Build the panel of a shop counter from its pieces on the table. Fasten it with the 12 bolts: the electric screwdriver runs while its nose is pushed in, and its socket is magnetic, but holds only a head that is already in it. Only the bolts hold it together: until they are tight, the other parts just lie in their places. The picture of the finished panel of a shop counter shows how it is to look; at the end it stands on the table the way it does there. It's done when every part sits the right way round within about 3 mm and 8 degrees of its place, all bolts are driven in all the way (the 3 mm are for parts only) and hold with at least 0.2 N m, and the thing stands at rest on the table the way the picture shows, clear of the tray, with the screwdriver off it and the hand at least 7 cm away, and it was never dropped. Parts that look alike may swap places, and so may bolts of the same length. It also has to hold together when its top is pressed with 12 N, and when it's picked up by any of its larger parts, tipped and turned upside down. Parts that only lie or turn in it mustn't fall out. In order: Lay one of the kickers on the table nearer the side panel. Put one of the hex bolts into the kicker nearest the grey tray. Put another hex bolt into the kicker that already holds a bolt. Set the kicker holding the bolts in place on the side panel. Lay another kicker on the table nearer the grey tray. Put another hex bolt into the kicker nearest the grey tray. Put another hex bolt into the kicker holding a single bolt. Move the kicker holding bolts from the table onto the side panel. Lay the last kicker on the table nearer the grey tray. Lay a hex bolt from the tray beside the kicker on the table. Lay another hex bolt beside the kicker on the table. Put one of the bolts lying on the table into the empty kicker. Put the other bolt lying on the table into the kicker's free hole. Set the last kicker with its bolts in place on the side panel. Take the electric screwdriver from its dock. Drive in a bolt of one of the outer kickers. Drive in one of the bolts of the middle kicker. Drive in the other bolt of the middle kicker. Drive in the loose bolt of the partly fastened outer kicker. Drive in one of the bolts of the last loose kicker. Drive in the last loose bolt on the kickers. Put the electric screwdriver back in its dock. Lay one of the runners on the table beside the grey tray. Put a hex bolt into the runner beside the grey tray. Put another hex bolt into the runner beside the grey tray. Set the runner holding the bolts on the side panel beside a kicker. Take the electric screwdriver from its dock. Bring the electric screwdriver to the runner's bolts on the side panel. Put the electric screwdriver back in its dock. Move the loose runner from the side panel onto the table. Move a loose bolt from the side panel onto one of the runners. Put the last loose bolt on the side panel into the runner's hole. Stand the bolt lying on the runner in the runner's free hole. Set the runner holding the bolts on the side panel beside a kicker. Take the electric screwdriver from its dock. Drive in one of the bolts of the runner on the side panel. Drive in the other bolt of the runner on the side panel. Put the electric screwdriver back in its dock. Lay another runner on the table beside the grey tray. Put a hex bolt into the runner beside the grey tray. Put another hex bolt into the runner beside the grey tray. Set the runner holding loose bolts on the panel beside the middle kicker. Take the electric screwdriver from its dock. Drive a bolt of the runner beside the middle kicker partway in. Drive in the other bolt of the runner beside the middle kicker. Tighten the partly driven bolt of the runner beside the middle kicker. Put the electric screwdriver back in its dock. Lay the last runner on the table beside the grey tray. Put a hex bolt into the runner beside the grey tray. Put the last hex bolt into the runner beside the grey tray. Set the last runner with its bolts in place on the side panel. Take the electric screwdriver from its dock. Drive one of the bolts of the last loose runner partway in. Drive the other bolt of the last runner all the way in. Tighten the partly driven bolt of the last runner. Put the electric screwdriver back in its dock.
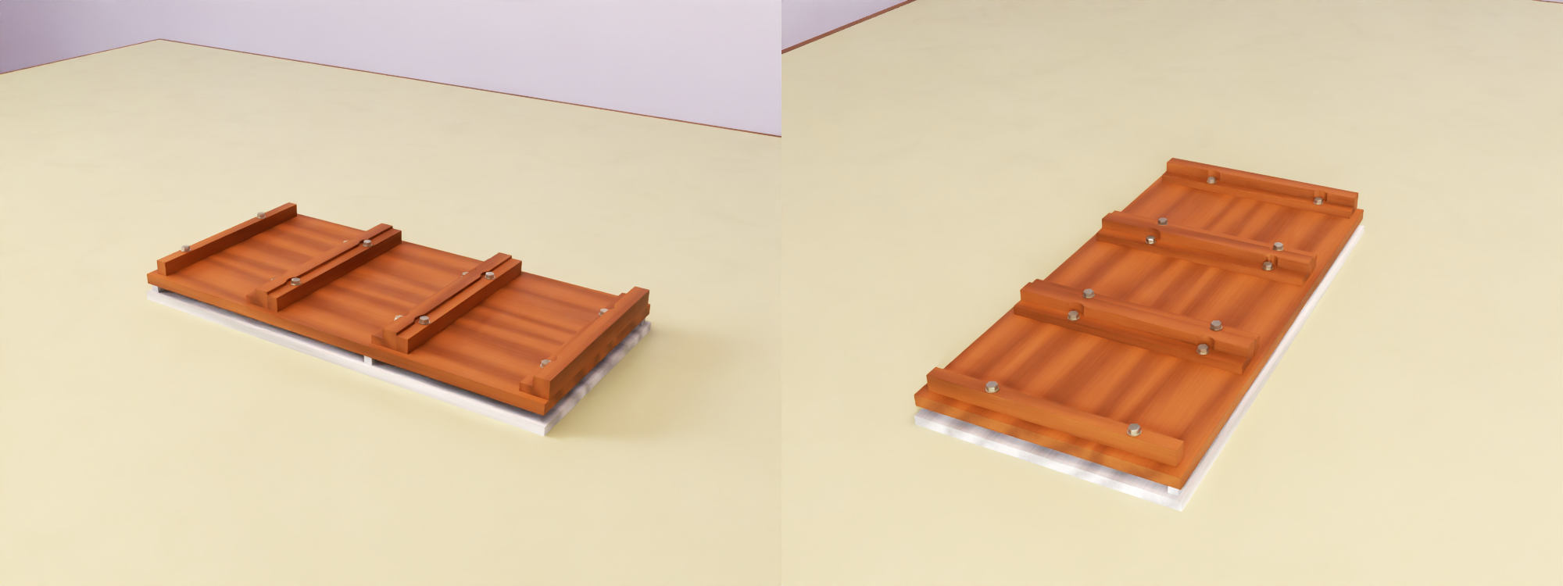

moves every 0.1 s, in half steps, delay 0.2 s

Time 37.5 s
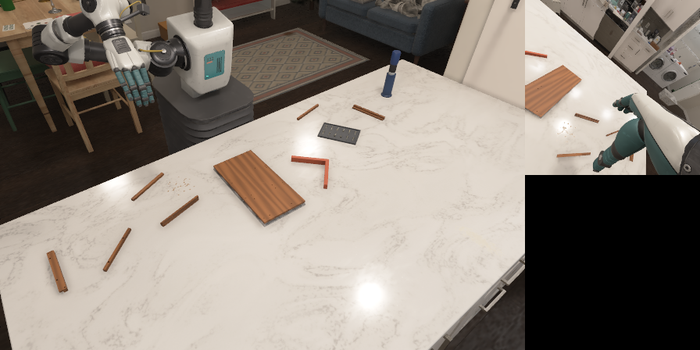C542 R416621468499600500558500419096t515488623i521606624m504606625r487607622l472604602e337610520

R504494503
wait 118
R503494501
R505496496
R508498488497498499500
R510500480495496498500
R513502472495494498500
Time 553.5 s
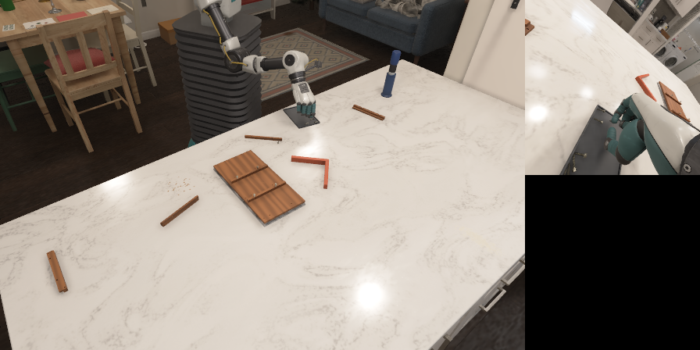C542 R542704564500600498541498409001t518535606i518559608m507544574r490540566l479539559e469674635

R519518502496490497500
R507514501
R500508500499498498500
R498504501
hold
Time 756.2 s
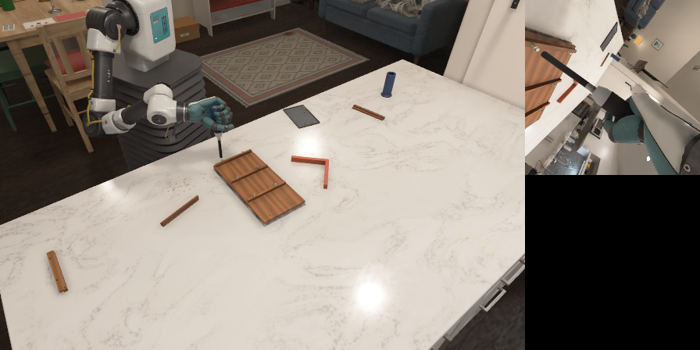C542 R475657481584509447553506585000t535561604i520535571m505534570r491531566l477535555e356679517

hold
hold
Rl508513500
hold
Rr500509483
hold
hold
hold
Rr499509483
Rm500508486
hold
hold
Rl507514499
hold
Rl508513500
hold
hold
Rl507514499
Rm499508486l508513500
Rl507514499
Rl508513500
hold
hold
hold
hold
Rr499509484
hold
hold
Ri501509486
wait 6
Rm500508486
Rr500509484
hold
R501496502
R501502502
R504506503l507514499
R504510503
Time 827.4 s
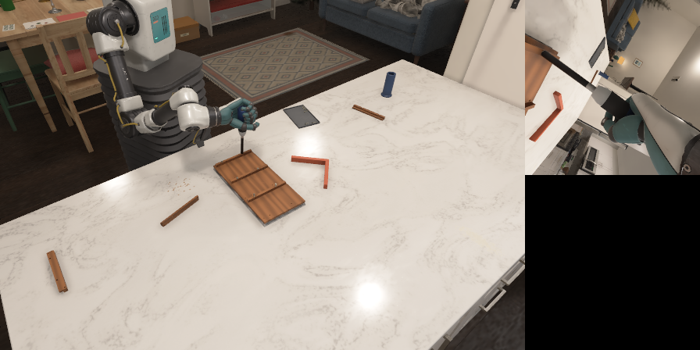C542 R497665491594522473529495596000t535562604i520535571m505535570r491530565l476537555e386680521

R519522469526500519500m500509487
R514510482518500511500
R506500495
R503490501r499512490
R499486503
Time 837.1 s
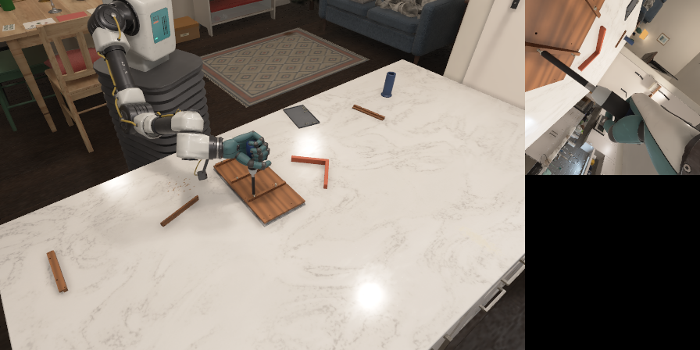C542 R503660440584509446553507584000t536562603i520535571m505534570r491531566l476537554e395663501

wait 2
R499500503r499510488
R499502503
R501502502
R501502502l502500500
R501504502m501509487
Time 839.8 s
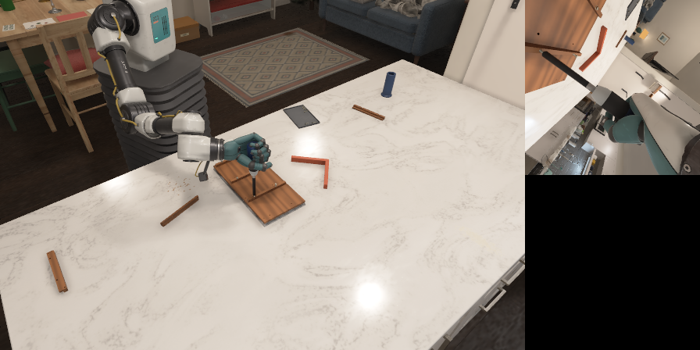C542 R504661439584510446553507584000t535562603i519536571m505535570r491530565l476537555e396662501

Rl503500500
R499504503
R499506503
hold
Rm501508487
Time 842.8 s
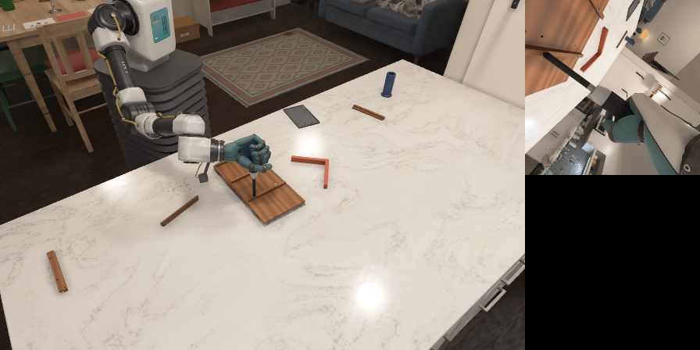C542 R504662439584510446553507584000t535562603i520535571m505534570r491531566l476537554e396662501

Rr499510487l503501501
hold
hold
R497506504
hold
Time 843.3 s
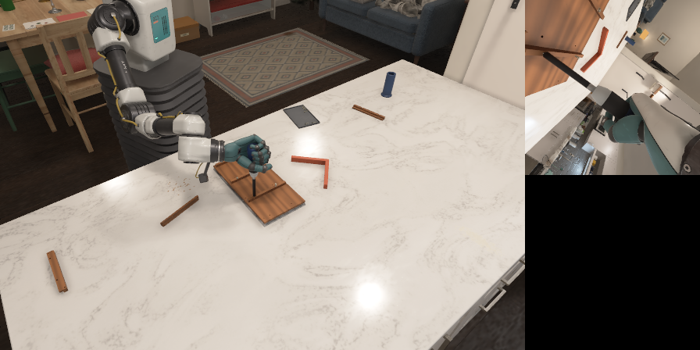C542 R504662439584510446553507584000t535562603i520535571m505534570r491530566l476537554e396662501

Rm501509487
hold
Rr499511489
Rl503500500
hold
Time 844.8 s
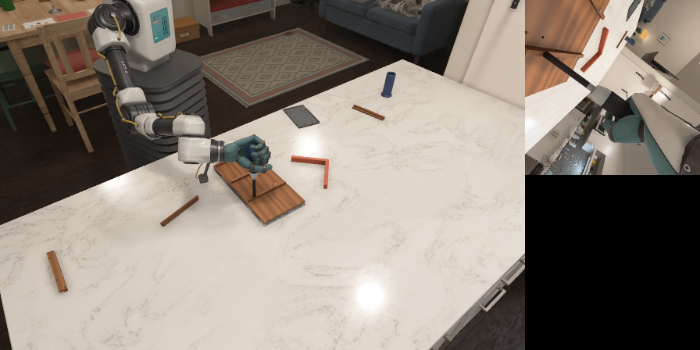C542 R504663439584510446553507584000t535562603i520535571m506535570r491530565l476537555e396662501

hold
R499506503
Rm499508487
hold
hold
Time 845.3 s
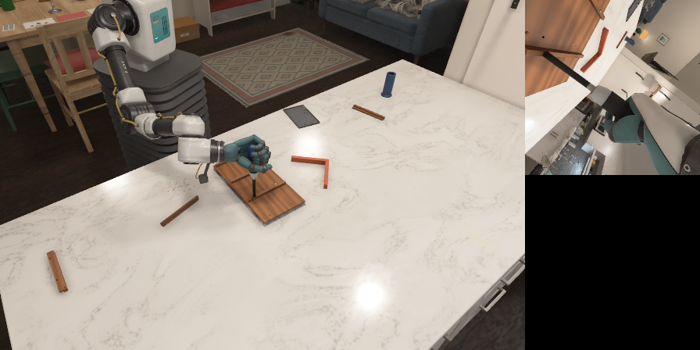C542 R504663439584510446553507584000t535562603i520536571m505535571r491530565l476537555e396662501

hold
hold
Rm500508486
hold
Rl503499499
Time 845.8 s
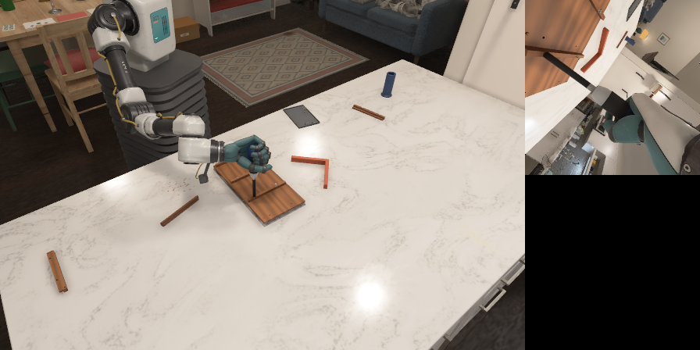C542 R504663439584510446553507584000t535562603i520536571m505535571r491530565l476537555e396662501

hold
hold
Rr499512490
Rm501508486
hold
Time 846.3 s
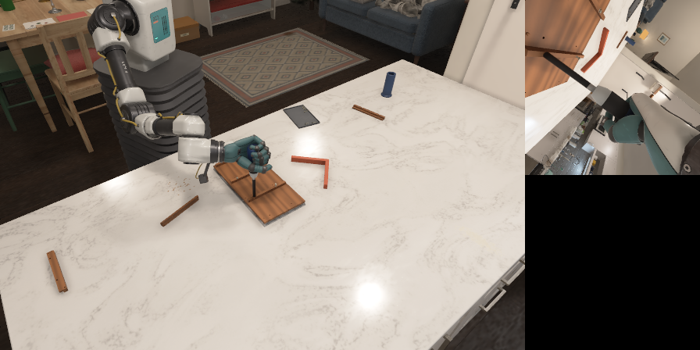C542 R504663439584510446553507584000t535562603i520536571m505535570r491530565l476537554e396662501

Ri502508485
hold
hold
Rl503500500
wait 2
Ri501508485m500508487
R500502504498500501500
R510502507497500508500
R528506509496498520500
R542512509496498530500
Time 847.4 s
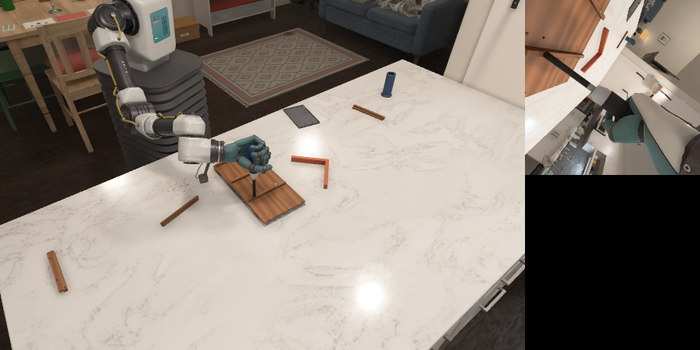C542 R505663440583513446553509584000t535562603i520535571m506535570r491530565l476537554e397662501

R550518508496500539500
R549524506495500542500
R545526506494500540500
R536522505495500533500r499512491
R522508505497500521500m499508487
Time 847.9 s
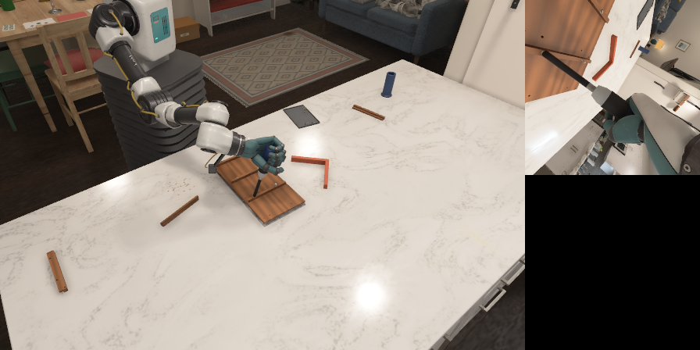C542 R516668440577535446547526584000t535562603i520535571m506535570r491530565l476537555e416650504

R509496505499500512500
R499488503
R497486504r499511489
Rl502501500
hold
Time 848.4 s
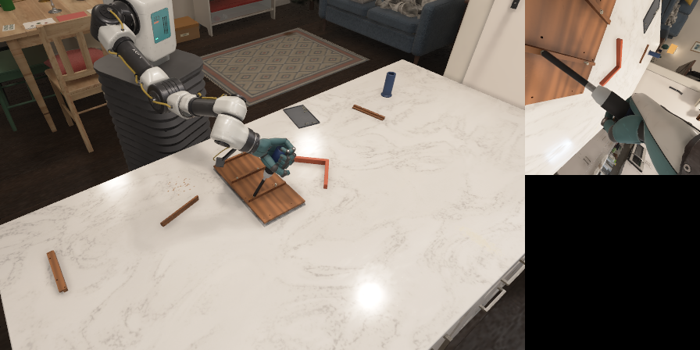C542 R519670441573542446545531584000t535562603i520535571m505534570r491531567l477537554e422644505

R500492504498500501500
Rm500508487
Rr499510488
hold
hold
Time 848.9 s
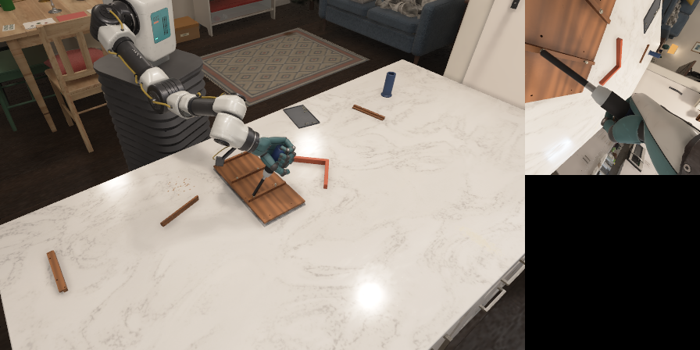C542 R519669441573542445545532584000t535562603i520535571m505535570r491531567l476537555e422644505

hold
hold
Rr499510488
Rl502500499
Rm501509487
Rr500510487
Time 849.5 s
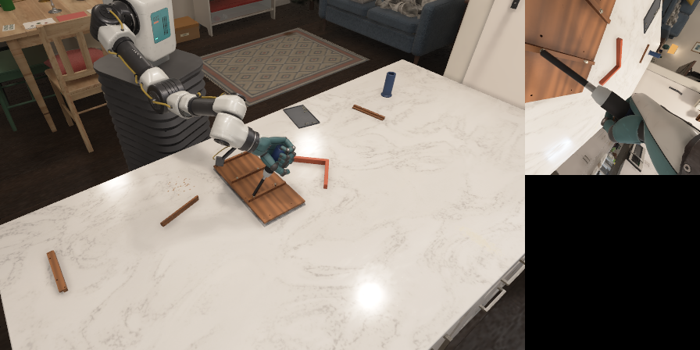C542 R519669441573542445545532584000t535562603i520535571m505534570r491531566l476537554e422645505

hold
Rl503501500
Rr499511488
Rm500509487
Ri502509486r499511489
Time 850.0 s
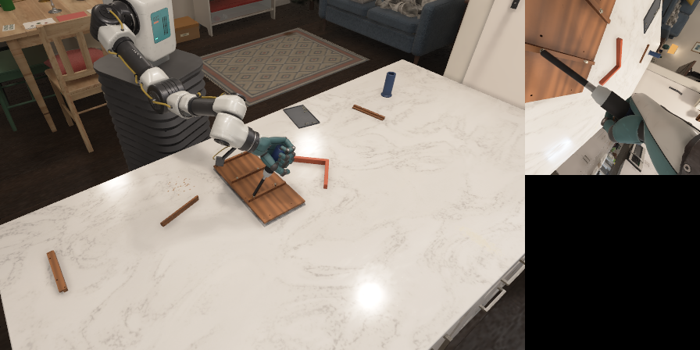C542 R519669441573542445545532584000t535562603i520535571m506535570r492530565l477537554e422644505

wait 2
Rm499509487r499511490
hold
Ri501508486
R498488505
R493482508502498499500r498511490
R482472513502496495500
R466468516502494490500
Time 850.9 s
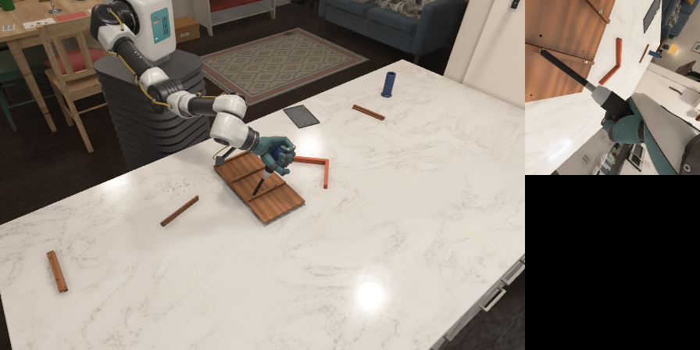C542 R518668441573541446544531584000t536562603i520535571m505535570r491530565l476537554e421645505

R444462522503490483500
R429462528505486478500
R416462533508484474500
R412464539507482472500
R413466541506480471500m500508487
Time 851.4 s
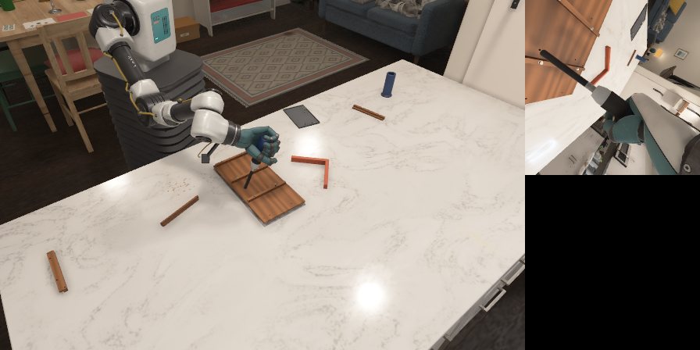C542 R505660447583531453541522588000t535562603i520536571m505535570r491530565l476537554e404658502

R417468541506480471500
R426470536508482474500
R438474529506486480500r499511490l502500500
R455480521504488485500
R471484514502492490500
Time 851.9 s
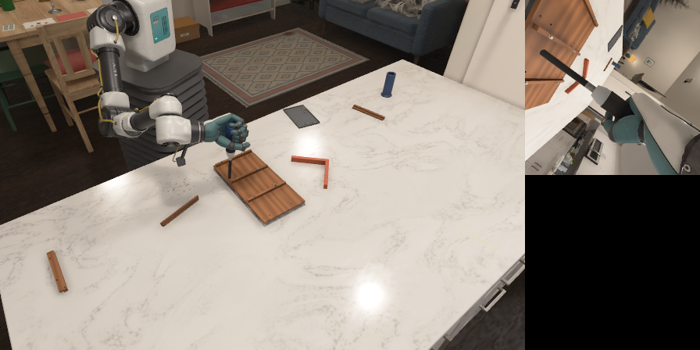C542 R487653456593514467532509594000t535562603i520536571m505535570r491530565l476538554e375663496

R488490508502496495500
hold
R499496503m501508487l502499500
hold
hold
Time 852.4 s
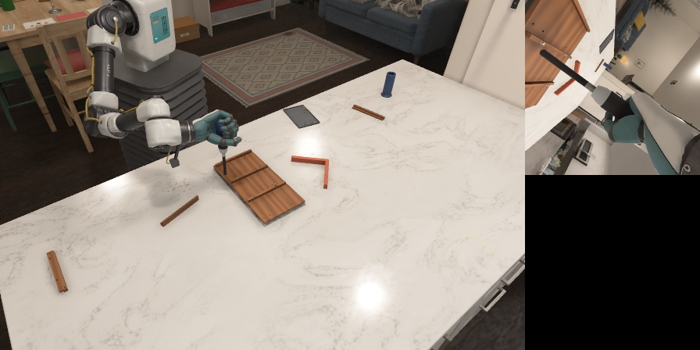C542 R484651457595510470529506595000t535562603i520536571m505535570r491530565l476537555e370662494

Rr499512490l503500500
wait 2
Rm500508487
B506500500
B516500500
Rl502500499 B527500500
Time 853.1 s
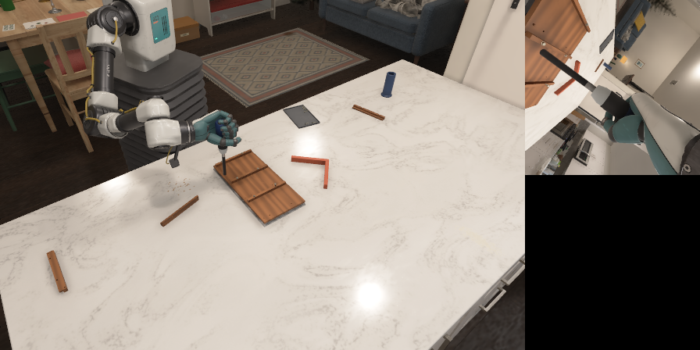C542 R484651457595510470529506595000t535562603i520536571m506535570r491530565l477537555e370662494

Rm499508487 B536501501
B540501501
B540501501
B536501501
B529501500
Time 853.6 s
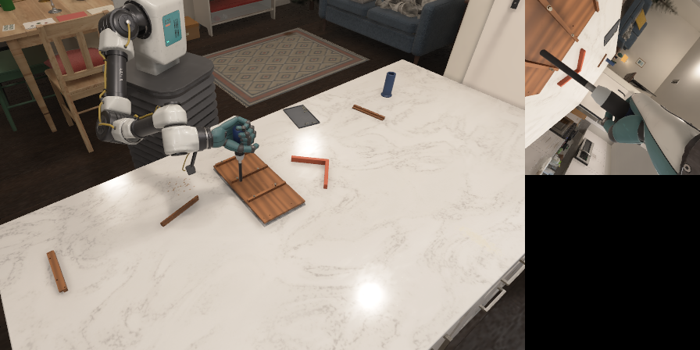C542 R502652446595510471529506596000t535562603i520536571m505535570r491530565l476537554e386662484

Rr499512491 B519500500
hold
Rm500508487
hold
hold
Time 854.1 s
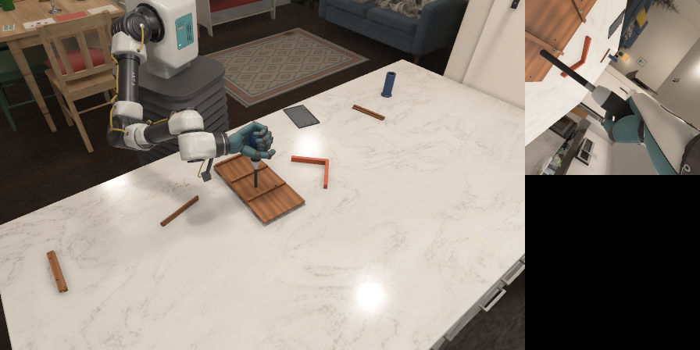C542 R507651443595510471529506596000t535562603i520536571m505535570r491530566l477537554e392661480

hold
hold
Rr499511490
hold
hold
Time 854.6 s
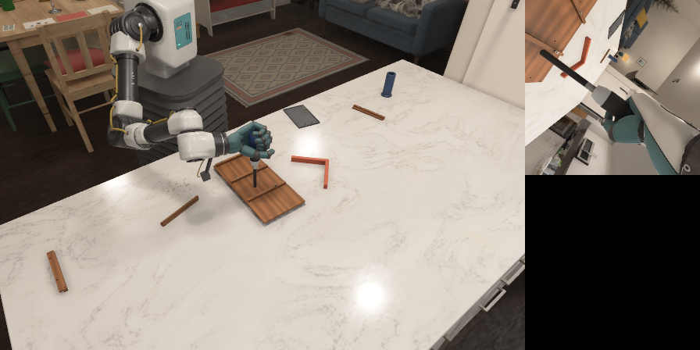C542 R507652443595510471529506596000t535562603i520536571m505535570r491530566l477537554e393662480

hold
Rm501508487
hold
Ri501508486
hold
Rl503500500
Rm500508487
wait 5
Rm499508487
Rl502499500
hold
hold
hold
hold
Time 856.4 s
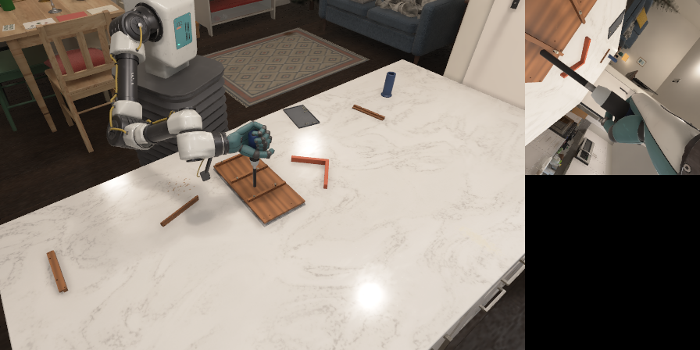C542 R507651443595510471529506596000t535562603i520536571m505535570r491530565l476537554e393662480

Rl503500500
Rm500508487
hold
Rr498511490
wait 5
Rl502500499
hold
Rm501508487r499512491
hold
hold
Rl503500500
hold
Rm500508487
hold
hold
Rr499511490
hold
hold
Rl502501499
hold
Rm499508487
hold
Rl502500500
hold
hold
Rm500508487
R503496505
R510498511l503500500
R524502522500500500500
R537508531
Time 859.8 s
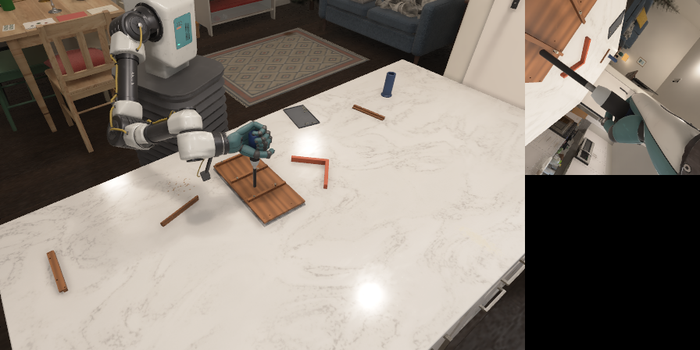C542 R508652444595510471529506596000t535562603i520536571m505535570r491530565l476537554e394662481

R550512541
R558516544500502500500
R553514542
R538510535500500500500
R522502523500500500500m501508487
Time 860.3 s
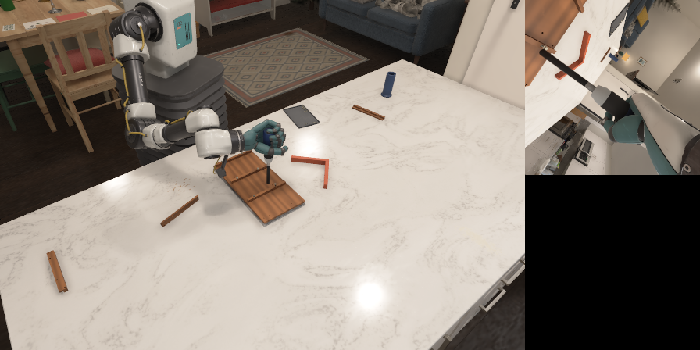C542 R520656453595509470529506595000t535562603i520536571m505535570r491530565l477537554e406669489

hold
hold
R499496503
Rm500508487l502500500
hold
Rr499511490
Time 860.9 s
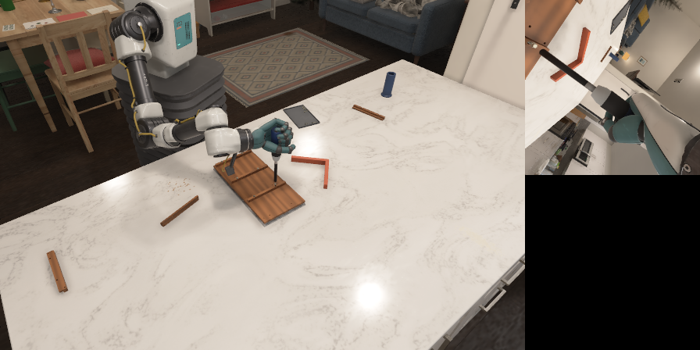C542 R523657455595508470529506595000t535562603i520536571m506535570r491530565l477537554e409670492

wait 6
Rm499508487
hold
hold
hold
hold
Rm500508487l503500499
hold
hold
hold
hold
Rl502500500
Rl503500500
Rl502500500
hold
hold
Rm501508487
Rl503500500
hold
hold
Rm500508487
hold
hold
Rl502500500
hold
hold
hold
hold
hold
Rm499508487
hold
hold
Rl503500500
hold
Rm500508487
R497498504
R497502504
R495506504
R495508504i502508486l502500500
R495508504
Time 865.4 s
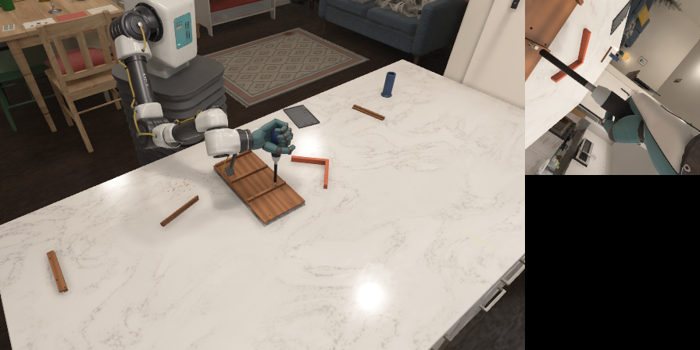C542 R522658455595508470529506595000t535562603i520536571m505535570r491530565l477537554e408671492

R499506503
R501502502
R503500501
R503502501l503500500
R503502501
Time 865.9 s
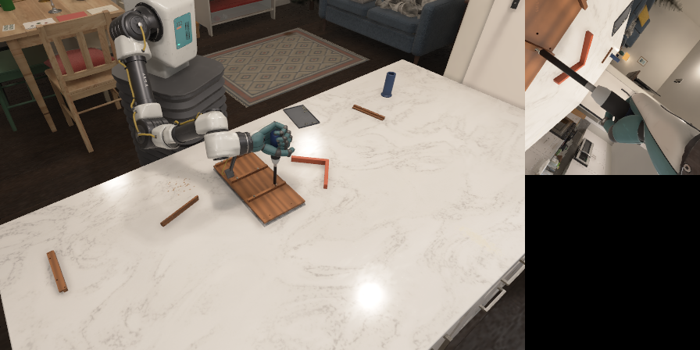C542 R522660455595508470529506595000t535562603i520536571m505535570r491530565l477537554e408671492

hold
Ri501508486m501508487
hold
Rr498511491l502500500
hold
Rm500508487
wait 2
Rl503500500
hold
R501502502
R501504502r499511490
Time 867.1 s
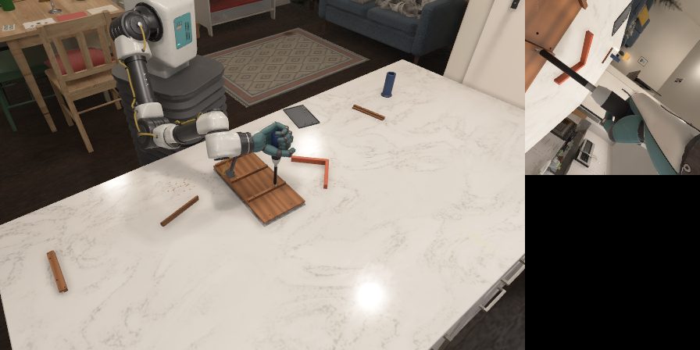C542 R523660455595509470529506595000t535562603i520536571m506535570r491530566l477537555e409671492

R501504502
R501504502
R503504501
Rm500508487
R500504500
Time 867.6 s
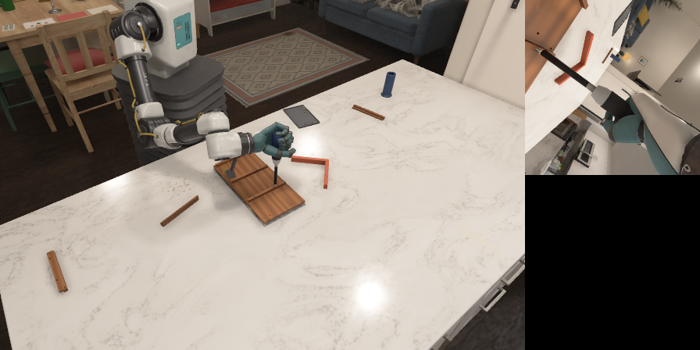C542 R523660455595510470529506595000t535562603i520536571m506535570r491530565l477537554e410671492

Rl502500500
R499504503
Rr500511490
R501506502
hold
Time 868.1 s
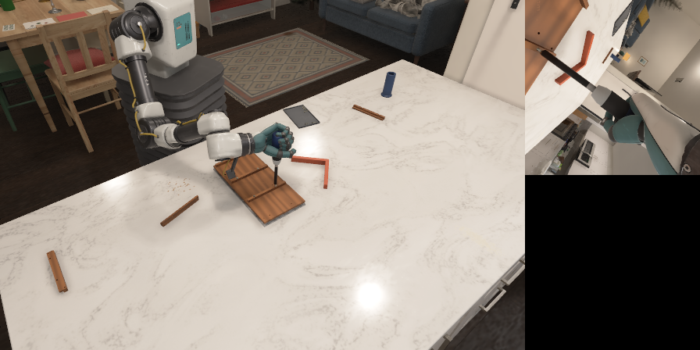C542 R523660455595510470529506595000t535562603i520536571m506535570r491530565l476537554e410671493

Rl503500500
hold
hold
hold
Rr499512491
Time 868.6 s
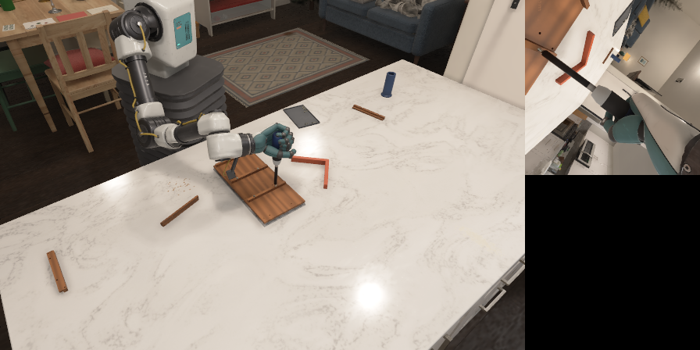C542 R523661455595510470529506595000t535562603i520536571m506535570r492530565l477537554e410671492

hold
hold
Rr498511490
hold
hold
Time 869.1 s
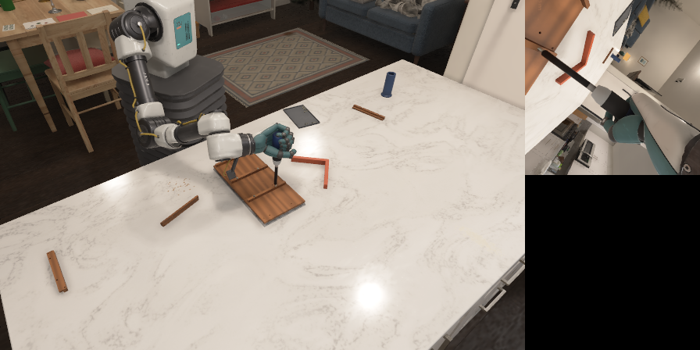C542 R523661455595510470529506595000t535562603i520536571m506535570r491531566l477537555e410671492

Rm499508487l502501500
hold
hold
hold
hold
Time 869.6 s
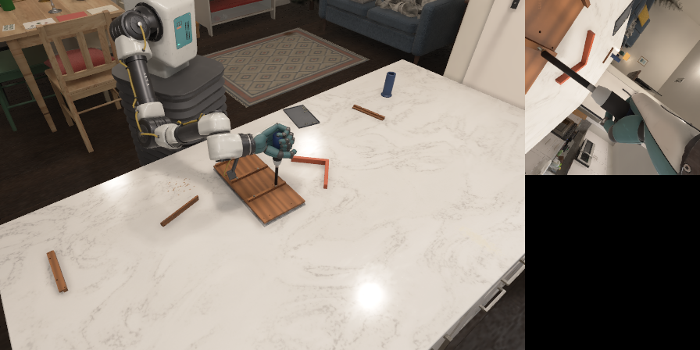C542 R523661455595510470529506595000t535562603i520536571m505535570r491531565l476537555e410671492

Rm500508487
R500506500
Rr500511490
Rm501508487l503500500
hold
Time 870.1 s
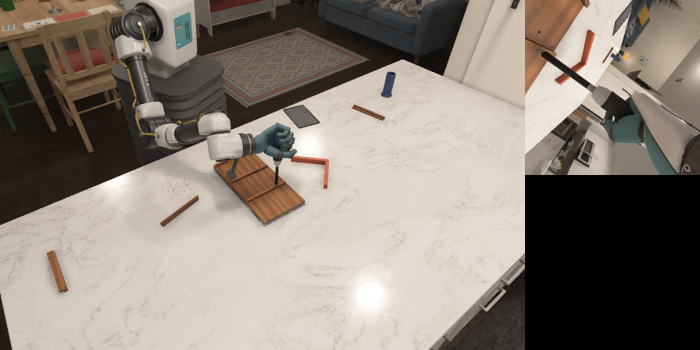C542 R523661455595510470529506595000t535562603i520536571m505535570r491531565l476538555e410671492

hold
hold
hold
hold
hold
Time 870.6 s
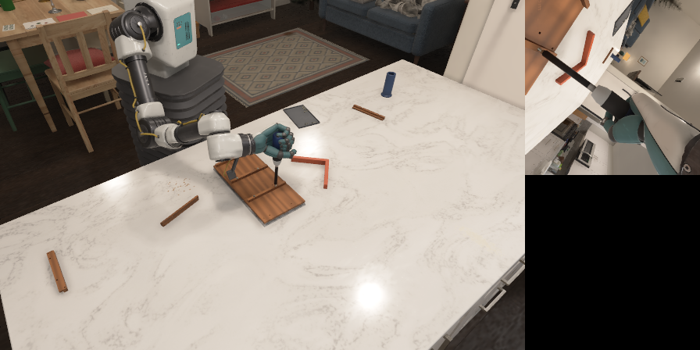C542 R523661455595510470529506595000t535562603i520536571m506535570r491530565l477537554e410671493

hold
R499504503r499511491
hold
R499506503
hold
